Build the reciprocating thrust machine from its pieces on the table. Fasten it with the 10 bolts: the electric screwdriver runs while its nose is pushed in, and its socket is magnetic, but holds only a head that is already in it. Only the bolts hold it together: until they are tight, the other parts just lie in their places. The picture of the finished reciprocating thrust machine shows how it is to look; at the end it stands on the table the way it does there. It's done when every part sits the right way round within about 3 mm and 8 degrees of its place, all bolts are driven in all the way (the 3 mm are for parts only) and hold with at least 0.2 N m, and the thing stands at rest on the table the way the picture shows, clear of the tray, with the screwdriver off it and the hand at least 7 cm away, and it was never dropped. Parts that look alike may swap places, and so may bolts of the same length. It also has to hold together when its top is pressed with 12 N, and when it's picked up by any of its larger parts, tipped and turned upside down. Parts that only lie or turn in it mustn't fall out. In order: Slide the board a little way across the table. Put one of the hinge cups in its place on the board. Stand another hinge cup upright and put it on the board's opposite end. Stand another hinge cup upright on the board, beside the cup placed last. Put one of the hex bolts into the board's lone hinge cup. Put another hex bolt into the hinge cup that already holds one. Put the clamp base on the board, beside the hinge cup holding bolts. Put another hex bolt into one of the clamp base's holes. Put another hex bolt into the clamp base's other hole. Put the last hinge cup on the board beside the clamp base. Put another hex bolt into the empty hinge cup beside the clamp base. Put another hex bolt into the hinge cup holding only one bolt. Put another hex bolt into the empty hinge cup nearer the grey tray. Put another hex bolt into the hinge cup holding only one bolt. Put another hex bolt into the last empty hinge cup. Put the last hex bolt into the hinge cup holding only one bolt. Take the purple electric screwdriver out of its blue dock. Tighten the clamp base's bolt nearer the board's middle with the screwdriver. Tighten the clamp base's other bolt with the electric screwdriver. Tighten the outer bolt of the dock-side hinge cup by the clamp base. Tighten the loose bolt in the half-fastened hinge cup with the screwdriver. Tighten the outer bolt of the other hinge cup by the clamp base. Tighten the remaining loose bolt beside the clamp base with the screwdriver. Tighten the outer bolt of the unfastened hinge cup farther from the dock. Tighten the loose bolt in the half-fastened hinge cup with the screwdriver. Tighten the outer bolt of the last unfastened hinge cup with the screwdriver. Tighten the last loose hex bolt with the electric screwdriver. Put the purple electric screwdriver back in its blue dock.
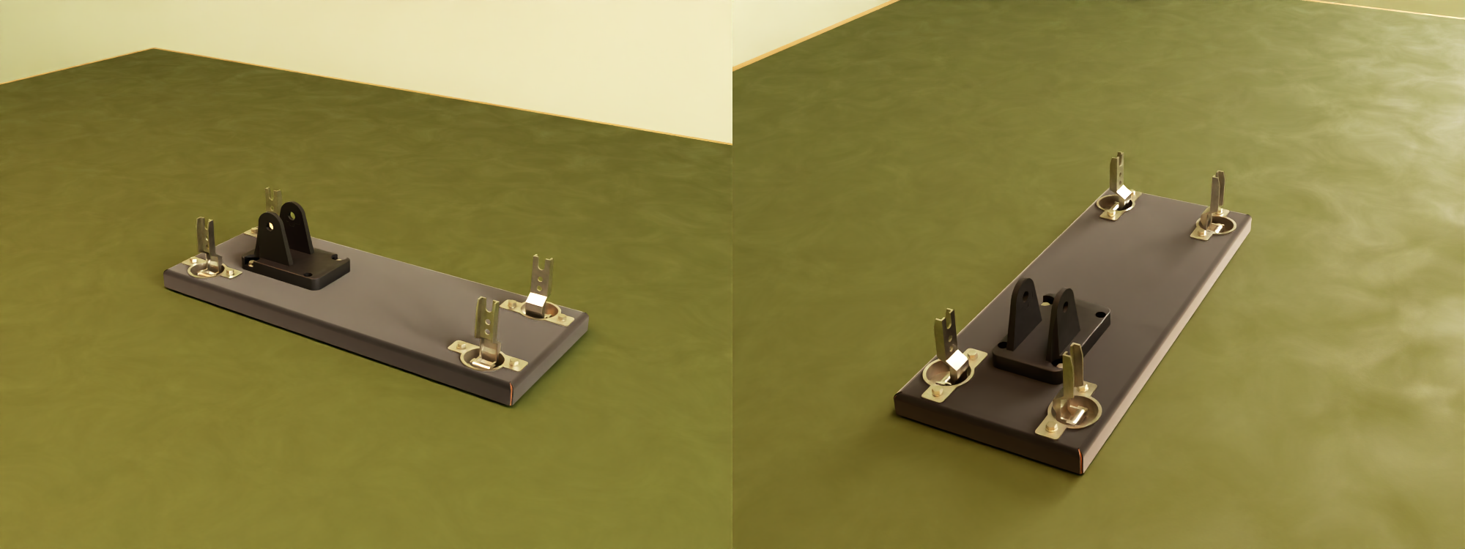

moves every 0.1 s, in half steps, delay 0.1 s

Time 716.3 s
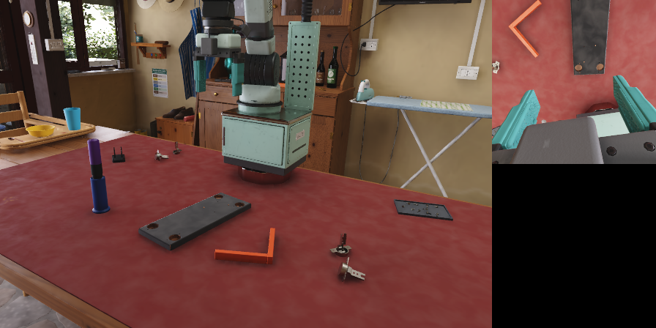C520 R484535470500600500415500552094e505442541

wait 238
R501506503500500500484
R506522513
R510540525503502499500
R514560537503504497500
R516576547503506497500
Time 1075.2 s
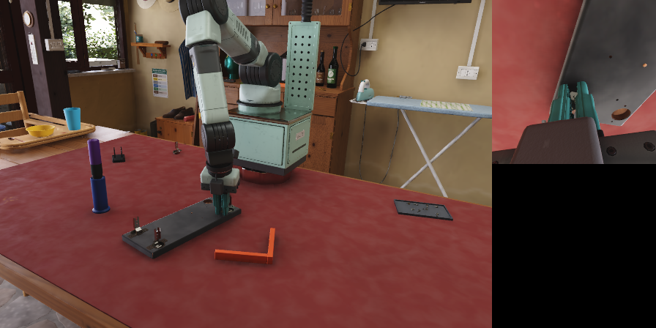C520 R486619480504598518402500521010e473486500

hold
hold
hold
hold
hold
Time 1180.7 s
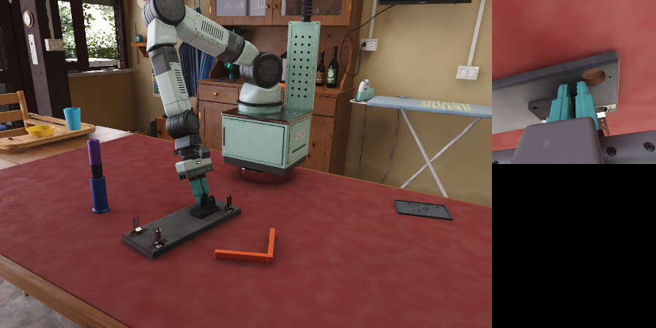C520 R472618492527593474570499571010e441488533

hold
hold
hold
hold
hold
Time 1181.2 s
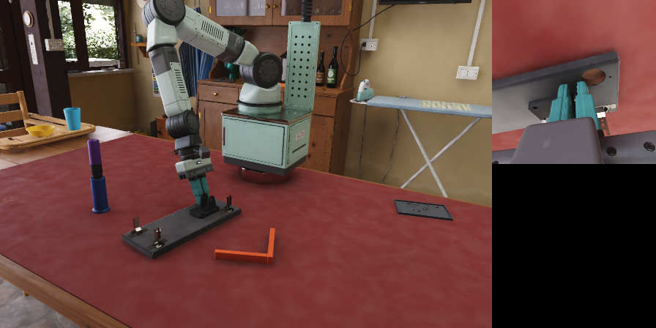C520 R472618492527593474570499571010e441488533

hold
hold
hold
hold
hold
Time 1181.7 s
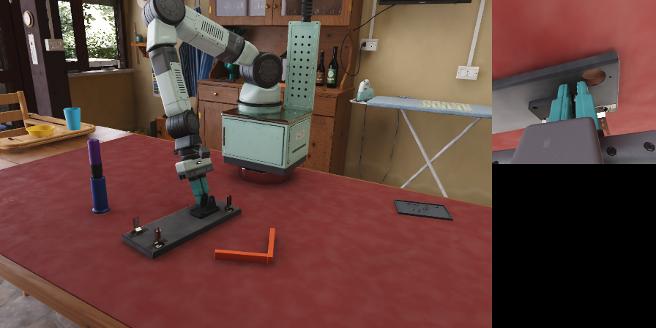C520 R472618492527593474570499571010e441488533

hold
hold
hold
hold
hold
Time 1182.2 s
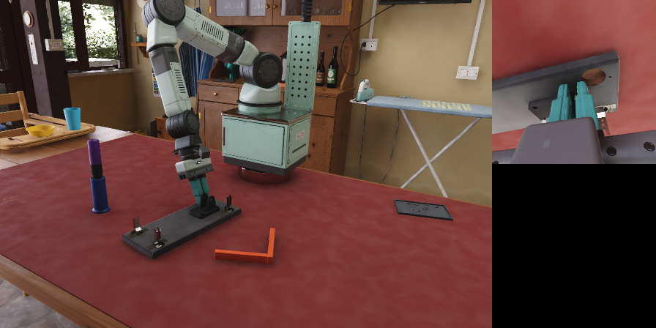C520 R472618492527593474570499571010e441488533

hold
hold
hold
hold
hold
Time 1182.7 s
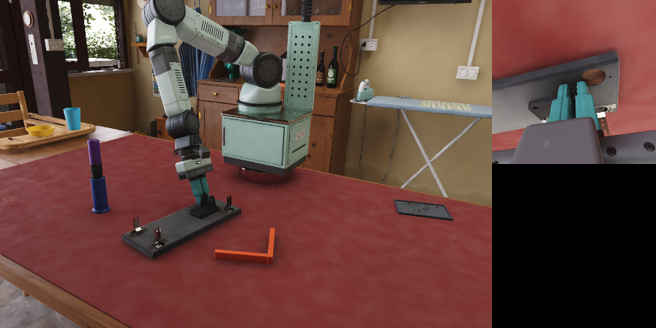C520 R472618492527593474570499571010e441488533

hold
hold
hold
hold
hold
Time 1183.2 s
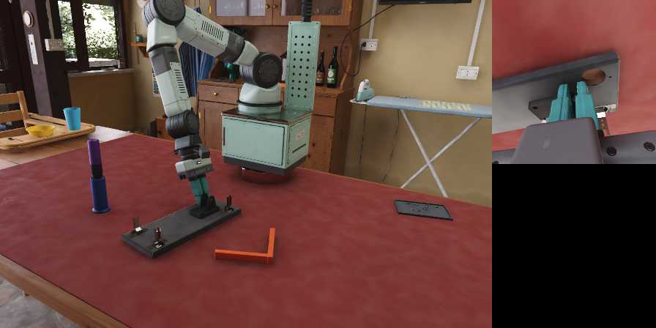C520 R472618492527593474570499571010e441488533

hold
hold
hold
hold
hold
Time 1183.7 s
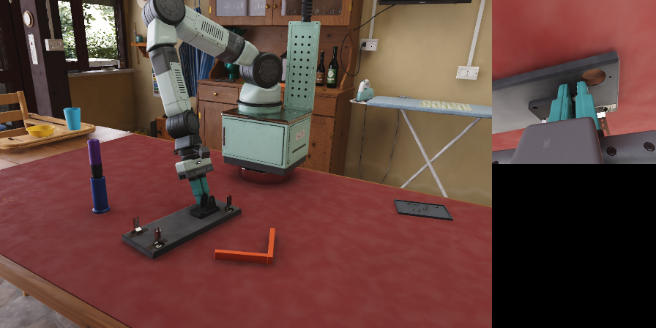C520 R472618492527593474570499571010e441488533

hold
hold
hold
hold
hold
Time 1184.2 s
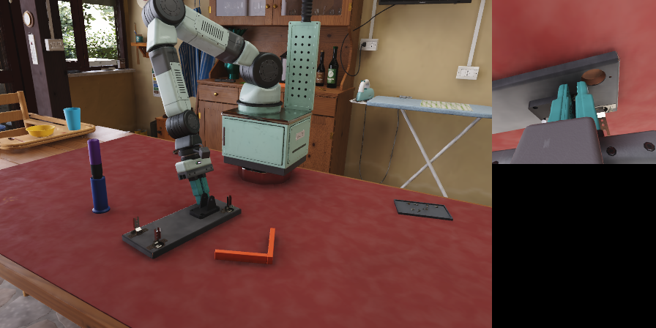C520 R472618492527593474570499571010e441488533

hold
hold
hold
hold
hold
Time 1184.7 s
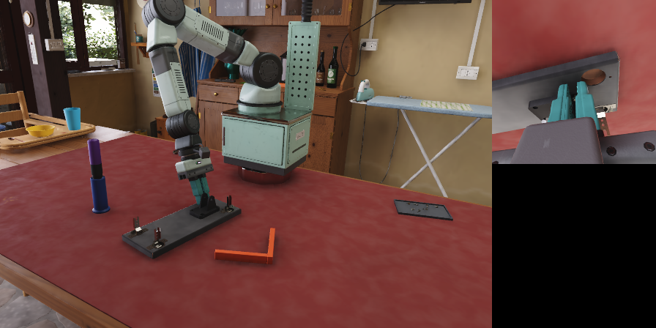C520 R472618492527593474570499571010e441488533

hold
hold
hold
hold
hold
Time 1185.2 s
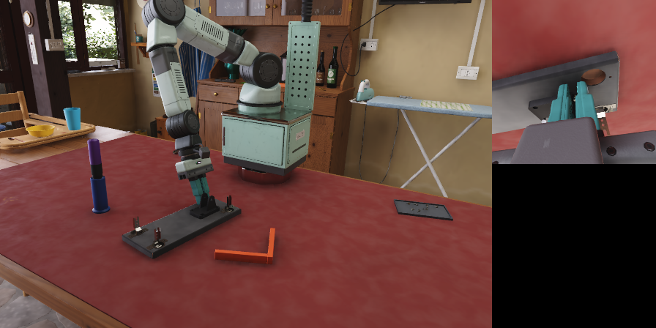C520 R472618492527593474570499571010e441488533

hold
hold
hold
hold
hold
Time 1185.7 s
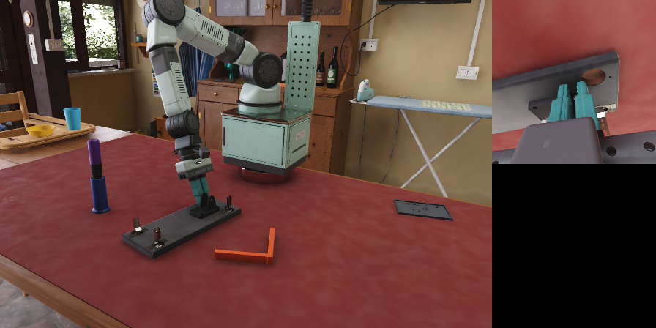C520 R472618492527593474570499571010e441488533

hold
hold
hold
hold
hold
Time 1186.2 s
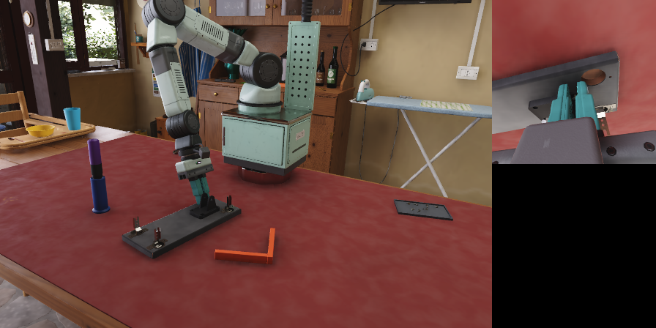C520 R472618492527593474570499571010e441488533

hold
hold
hold
hold
hold
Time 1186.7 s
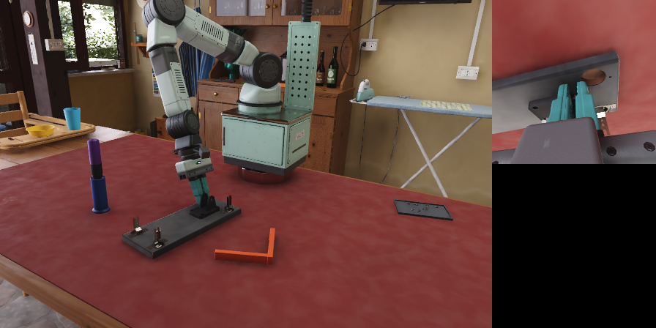C520 R472618492527593474570499571010e441488533

hold
hold
hold
hold
hold
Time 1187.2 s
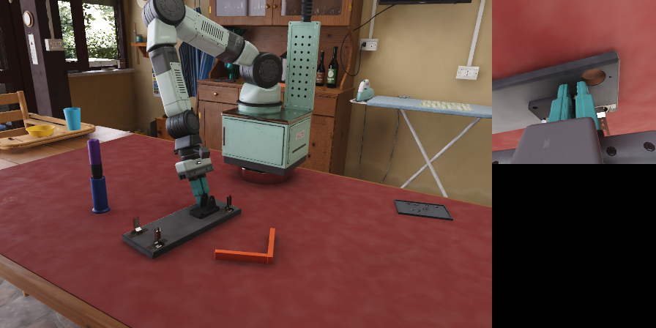C520 R472618492527593474570499571010e441488533

hold
hold
hold
hold
hold
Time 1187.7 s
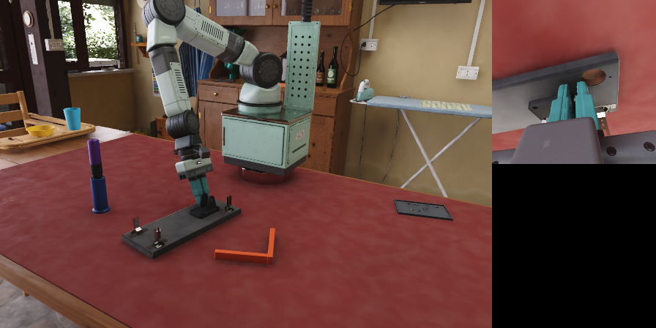C520 R472618492527593474570499571010e441488533

hold
hold
hold
hold
hold
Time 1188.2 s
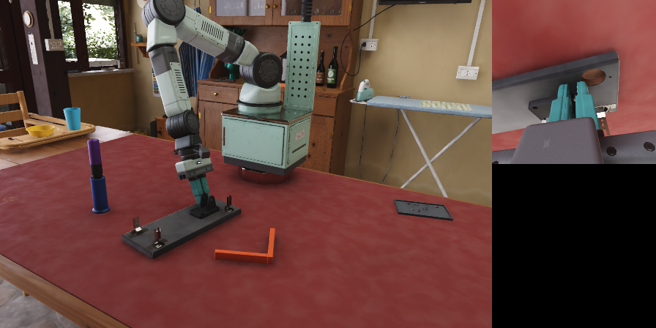C520 R472618492527593474570499571010e441488533

hold
hold
hold
hold
hold
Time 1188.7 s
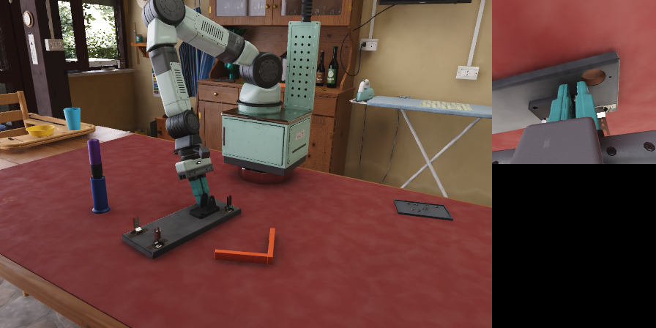C520 R472618492527593474570499571010e441488533

hold
hold
hold
hold
hold
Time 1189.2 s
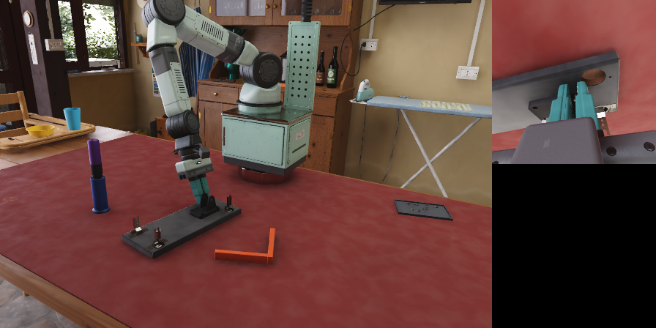C520 R472618492527593474570499571010e441488533

hold
hold
hold
hold
hold
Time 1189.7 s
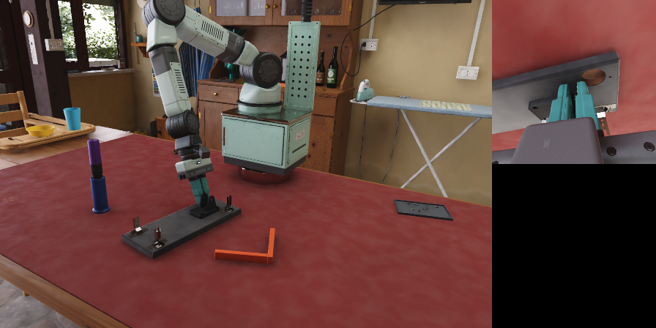C520 R472618492527593474570499571010e441488533

hold
hold
hold
hold
hold
